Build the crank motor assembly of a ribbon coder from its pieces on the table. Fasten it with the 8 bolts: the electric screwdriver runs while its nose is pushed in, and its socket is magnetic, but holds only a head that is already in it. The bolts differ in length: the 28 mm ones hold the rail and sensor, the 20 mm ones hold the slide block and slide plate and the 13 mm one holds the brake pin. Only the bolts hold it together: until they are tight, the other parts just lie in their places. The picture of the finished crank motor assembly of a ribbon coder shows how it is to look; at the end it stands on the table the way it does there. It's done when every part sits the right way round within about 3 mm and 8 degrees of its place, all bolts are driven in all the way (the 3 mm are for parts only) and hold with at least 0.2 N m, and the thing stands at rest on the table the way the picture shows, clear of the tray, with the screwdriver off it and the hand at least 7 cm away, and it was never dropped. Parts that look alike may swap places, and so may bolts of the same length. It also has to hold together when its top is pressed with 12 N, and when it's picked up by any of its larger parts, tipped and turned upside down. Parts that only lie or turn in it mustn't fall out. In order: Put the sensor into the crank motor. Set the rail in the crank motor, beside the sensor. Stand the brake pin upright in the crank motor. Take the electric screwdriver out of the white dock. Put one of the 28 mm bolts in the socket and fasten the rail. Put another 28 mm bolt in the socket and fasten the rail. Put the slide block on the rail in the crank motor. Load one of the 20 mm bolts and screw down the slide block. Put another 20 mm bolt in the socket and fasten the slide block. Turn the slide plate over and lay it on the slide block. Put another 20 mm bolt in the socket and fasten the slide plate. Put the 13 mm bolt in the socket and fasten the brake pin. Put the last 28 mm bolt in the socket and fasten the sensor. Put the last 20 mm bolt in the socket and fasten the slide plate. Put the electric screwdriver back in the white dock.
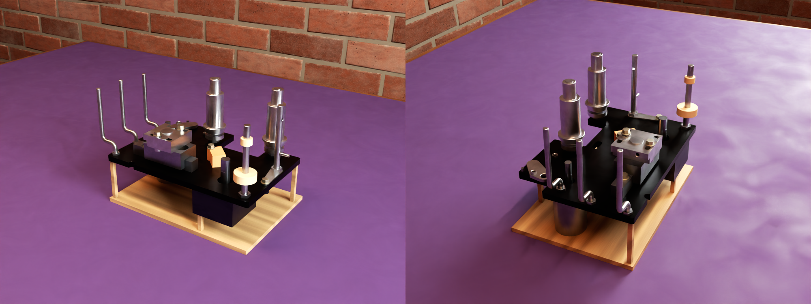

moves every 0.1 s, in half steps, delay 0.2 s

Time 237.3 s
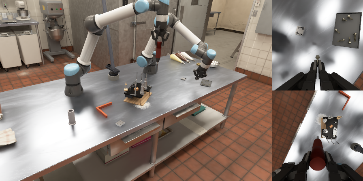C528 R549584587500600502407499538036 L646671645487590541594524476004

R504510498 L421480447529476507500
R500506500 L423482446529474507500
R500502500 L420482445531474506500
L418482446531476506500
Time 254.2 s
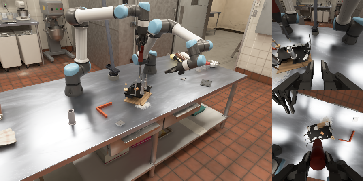C528 R515597594498600502440501420036 L571640604433555550559500580018

R478530505 L521482559479500470500
R486524504 L523484560478502468500
R492524501 L522482558478502468500
R496520502 L522482558478500468500
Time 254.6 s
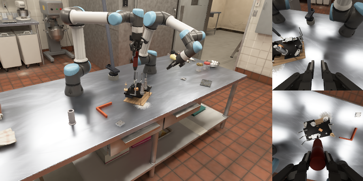C528 R507607596498600502440500420036 L577637619449577538559500580018

R498512501 L523482555479500470500
R498506501 L523482555479502470500
R500504500 L524480557479502470500
R500502500 L523480555479500470500
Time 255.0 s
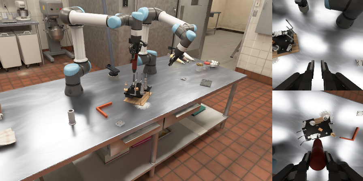C528 R506611596498600502440500420036 L581634630466590525559500581018

R500500500 L523480553479500472500
L520482546483502475500
L516484539486500478500
L513488529488500483500
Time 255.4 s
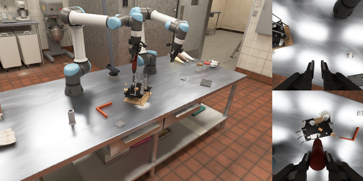C528 R506612596498600502440500420036 L587629644488599508559501580018

L511492521493500488500
L507496512497500493500
hold
hold
